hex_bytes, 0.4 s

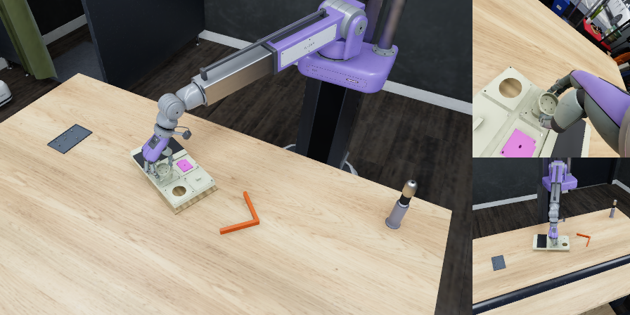R -239 930 871, 14 98 12, -75 18 -63, 45, tips 15 18 122, 24 78 123, 6 77 123, -8 28 64, -17 31 57. Base. Camera 1021, 1 71 71, 100 -1 0

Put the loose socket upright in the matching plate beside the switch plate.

8027FA81D778801800AF9800800800800800800800800800800800800800800800800800800
